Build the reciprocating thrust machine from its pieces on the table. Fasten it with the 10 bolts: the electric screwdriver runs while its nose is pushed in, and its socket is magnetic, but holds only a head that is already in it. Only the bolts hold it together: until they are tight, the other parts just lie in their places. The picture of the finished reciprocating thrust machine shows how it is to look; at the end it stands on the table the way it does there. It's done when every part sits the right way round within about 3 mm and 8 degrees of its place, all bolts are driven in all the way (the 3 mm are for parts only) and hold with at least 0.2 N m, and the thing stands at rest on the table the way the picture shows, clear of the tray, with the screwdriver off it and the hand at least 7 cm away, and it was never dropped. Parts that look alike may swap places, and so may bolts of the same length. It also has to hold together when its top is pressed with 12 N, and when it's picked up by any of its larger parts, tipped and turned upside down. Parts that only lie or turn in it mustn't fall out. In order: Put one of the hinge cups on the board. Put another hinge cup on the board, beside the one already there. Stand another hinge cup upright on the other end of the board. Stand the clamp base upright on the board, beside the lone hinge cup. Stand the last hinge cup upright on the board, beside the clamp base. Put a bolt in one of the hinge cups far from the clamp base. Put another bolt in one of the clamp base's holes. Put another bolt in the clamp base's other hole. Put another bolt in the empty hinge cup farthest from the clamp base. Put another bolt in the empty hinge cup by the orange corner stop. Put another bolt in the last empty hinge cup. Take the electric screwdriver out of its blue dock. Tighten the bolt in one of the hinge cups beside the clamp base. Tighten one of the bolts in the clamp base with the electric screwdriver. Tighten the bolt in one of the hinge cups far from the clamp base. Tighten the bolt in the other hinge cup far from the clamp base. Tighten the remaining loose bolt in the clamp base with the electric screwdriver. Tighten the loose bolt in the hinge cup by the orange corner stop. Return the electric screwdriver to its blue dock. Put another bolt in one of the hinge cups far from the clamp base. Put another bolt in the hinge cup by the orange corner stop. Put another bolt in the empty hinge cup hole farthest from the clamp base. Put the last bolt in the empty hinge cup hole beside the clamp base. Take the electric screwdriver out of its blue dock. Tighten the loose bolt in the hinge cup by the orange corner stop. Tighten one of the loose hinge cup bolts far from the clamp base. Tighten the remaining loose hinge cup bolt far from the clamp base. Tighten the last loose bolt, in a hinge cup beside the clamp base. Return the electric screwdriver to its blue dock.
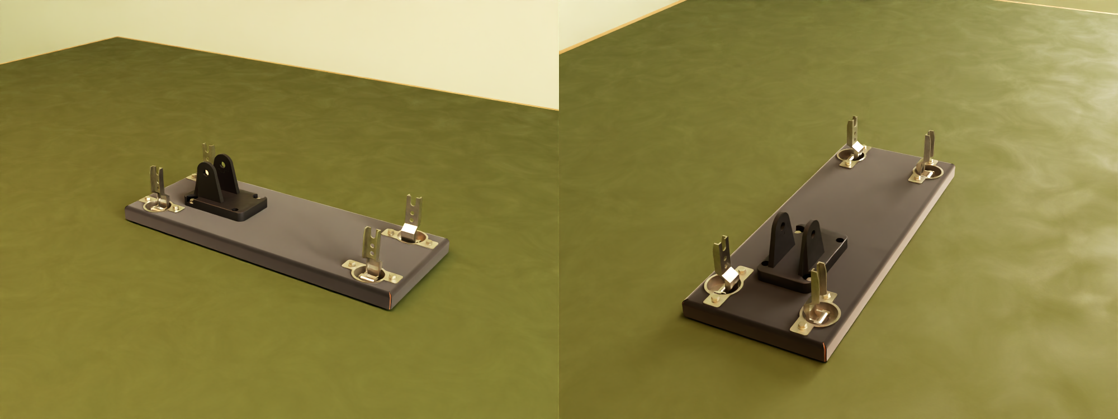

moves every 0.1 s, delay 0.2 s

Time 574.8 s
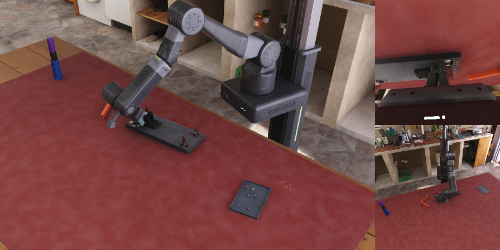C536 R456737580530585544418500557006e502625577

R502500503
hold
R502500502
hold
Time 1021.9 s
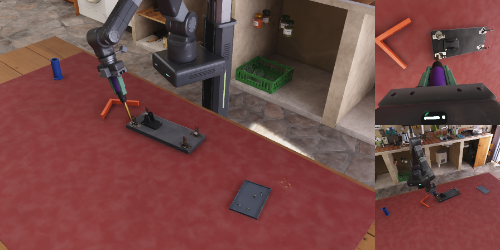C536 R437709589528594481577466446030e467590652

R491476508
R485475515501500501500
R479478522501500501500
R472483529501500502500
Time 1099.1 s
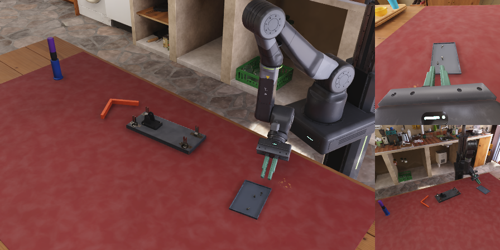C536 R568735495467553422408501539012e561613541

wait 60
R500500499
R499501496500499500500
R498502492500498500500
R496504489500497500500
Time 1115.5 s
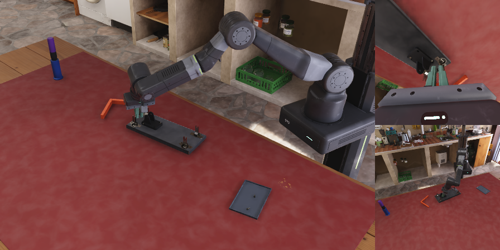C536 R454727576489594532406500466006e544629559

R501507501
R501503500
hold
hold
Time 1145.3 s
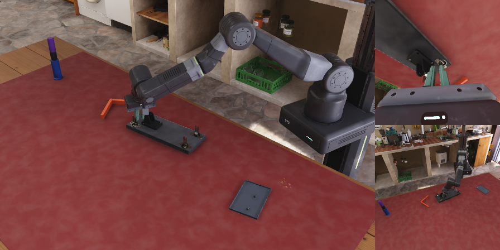C536 R456727575488594532407501464010e545629558

R526498476500483494500
R533498471500480492500
R536498468499477491500
R538498467499475491500
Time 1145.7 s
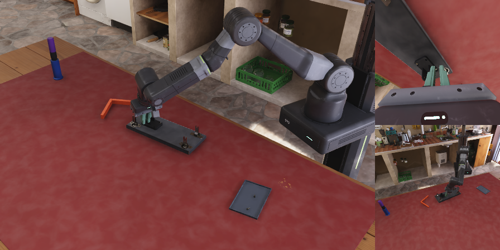C536 R465727566489595530417507445010e550621553

R538498467499475492500
R539498466499475492500
R539498466499475492500
R539498466498475492500
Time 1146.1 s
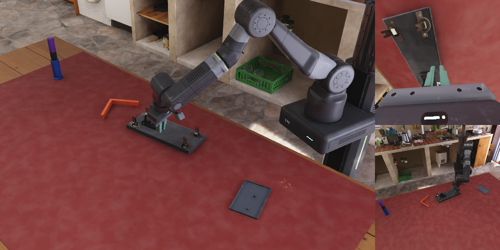C536 R479727553490596525441515421010e557614548

R538498466498475493500
R538498467498475493500
R538498467499474493500
R538499466498474494500
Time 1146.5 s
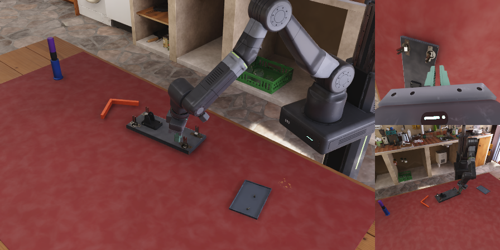C536 R496726538492598520477518404010e567607542

R538499466498475495500
R538499466498475495500
R538499466497474495500
R538499467497474495500
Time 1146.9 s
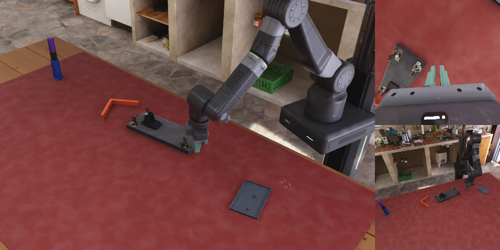C536 R515726520494599515523516404010e579601534

R539499468498474495500
R538499467497474496500
R538499467497474496500
R538498468497474496500
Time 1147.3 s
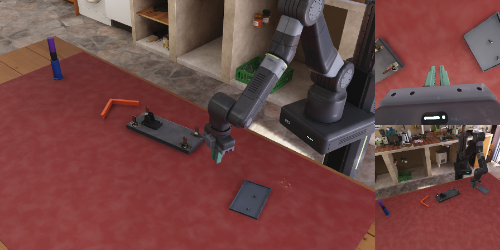C536 R529726507496599510556510418010e586598530

R537498468497475497500
R535500469497476498500
R531504473497479498500
R525509479497484498500
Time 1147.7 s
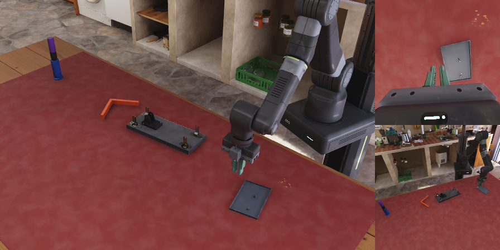C536 R548726490498600504586504450010e597596523

R517512486498489499500
R510514492499493499500
R505513497499496499500
R502509500499499500500
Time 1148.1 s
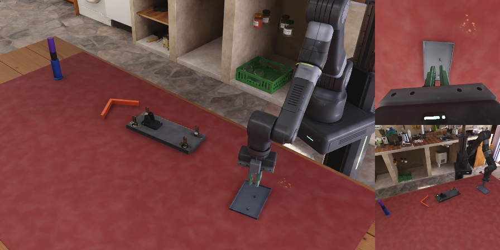C536 R557729482499600501595501469010e600597519

R501504501
hold
R500500501
hold
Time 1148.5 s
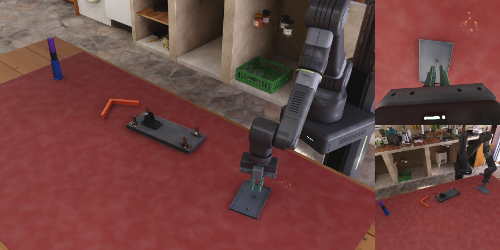C536 R558734481500600500596500472010e599600516

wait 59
R501502502
R501506502
R500511503500499500500
R500515503
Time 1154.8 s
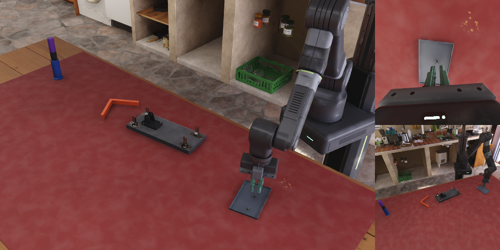C536 R558735481500600500596500472010e599600516

R500514503500499500500
R501511502
R501507502
R500504501
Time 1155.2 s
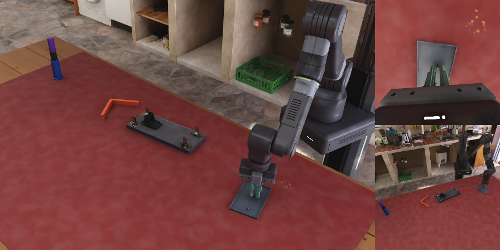C536 R558741482500600500596500474010e597604513

R500502501
hold
hold
R500499501500500500490
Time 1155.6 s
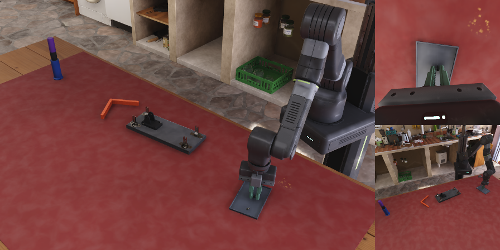C536 R558743482500600500596500474010e596605512

hold
hold
R501499501
hold
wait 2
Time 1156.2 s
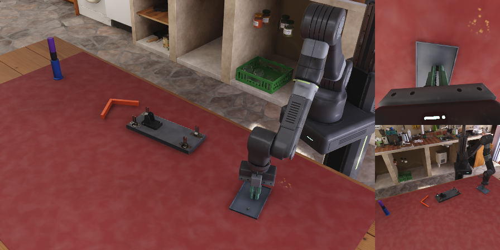C536 R558743482500600500596500474006e596605512

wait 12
R500498501
R500496501
R500494501499497500500
R500494501499493500500
R500494502500488500500
R499494503500482500500
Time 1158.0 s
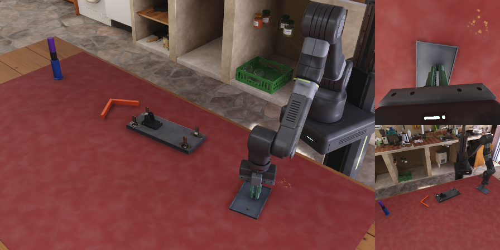C536 R558741482500600500597500477006e596604513

R498495503500479500500
R499498503500478500500
R499502503500480500500
R499504503500485500500
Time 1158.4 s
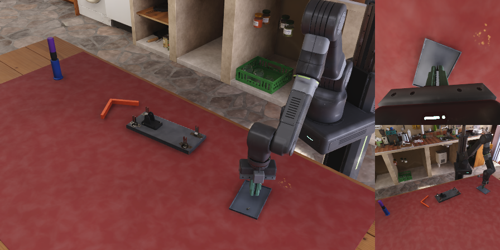C536 R557740483500600500600500500006e597603514

R499505503500490500500
R500505502
R500504501500498500500
R500502501
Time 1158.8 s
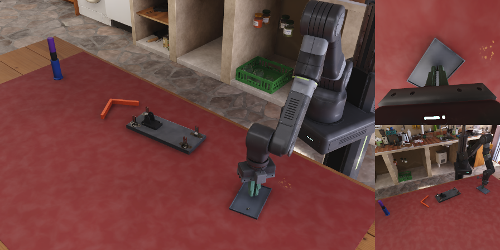C536 R557742484500600500597500525006e595604513

R501501501
hold
hold
hold
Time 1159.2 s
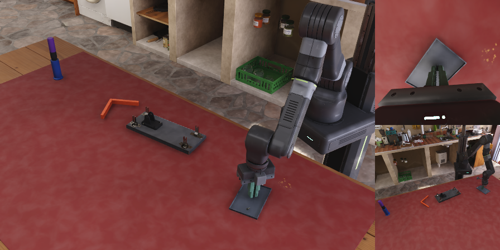C536 R557743484500600500597500526006e595605513

hold
hold
hold
hold
R500499501500500500515
R500499501500500500507
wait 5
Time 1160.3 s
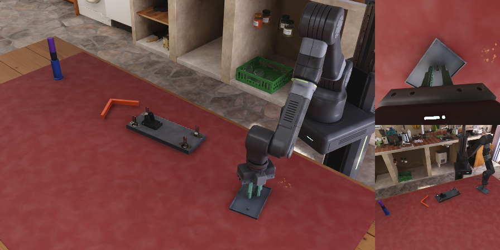C536 R557743484500600500597499526016e595605513

R500496501
R500492501
R500488501
R500485501
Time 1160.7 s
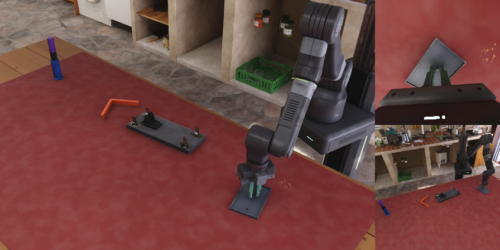C536 R557742484500600500597499526013e595605513

R500485501
R501489501
R501494501
hold
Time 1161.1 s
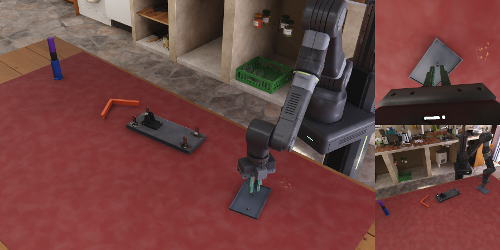C536 R557736484500600500597500526013e597601516

hold
hold
hold
R500499501
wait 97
R501499500501500501500
R501498499504500502500
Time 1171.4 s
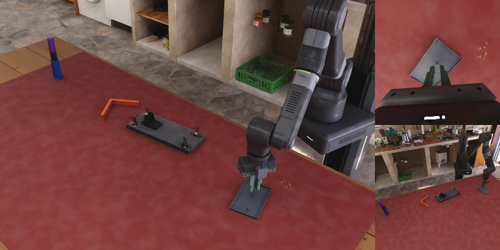C536 R557735484500600500597499526013e598600517

R501497498509501503500
R501496497515501504500
R502495495520500505500
R503494493525500506500
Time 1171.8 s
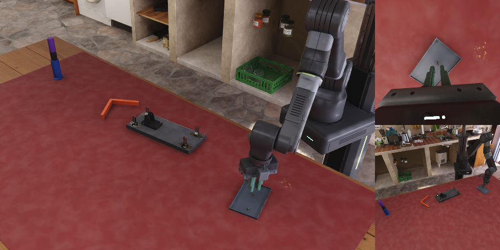C536 R557735483497599511597500525013e599601514

R503492493528500508500
R503491492528500508500
R503491492528501508500
R502492492527501508500
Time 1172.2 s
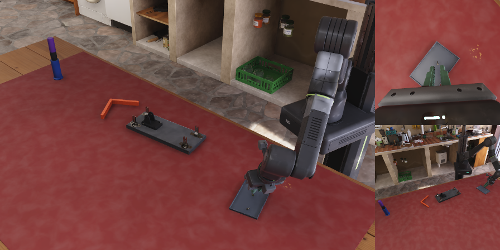C536 R558732480488587547597500525013e603611502

R502497493524500506500
R503503495519500505500
R502509497513500503500
R501512499508500502500
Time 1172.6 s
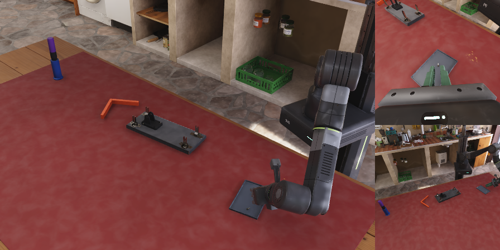C536 R559730475481562576597500524013e606628489

R500512500
R500509501
R500505501500500500500
hold
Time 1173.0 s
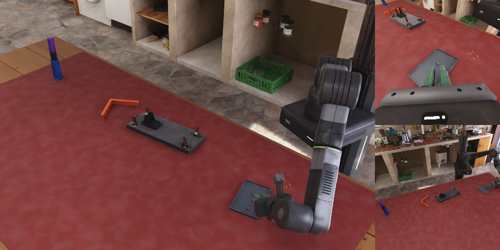C536 R559735474479553582597500524013e606639483

hold
hold
hold
hold
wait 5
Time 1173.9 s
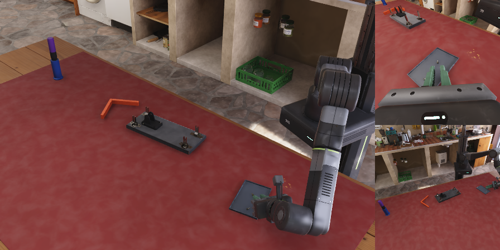C536 R559736474479553582597500524013e606641483

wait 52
R500500503
R499501506
R498502510
R497504514500501500500
R496504515
R496505514500501500500
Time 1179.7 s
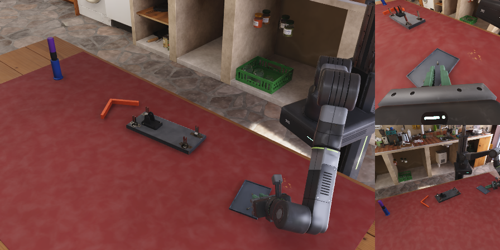C536 R559737477480553582597500524013e604640484

R497505512
R498505510
R499504508
R499504507
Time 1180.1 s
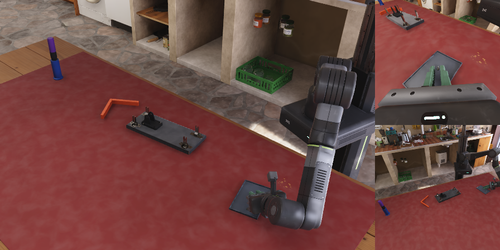C536 R557739482481553583597500523013e603639484

R499503505
R500502503
hold
hold
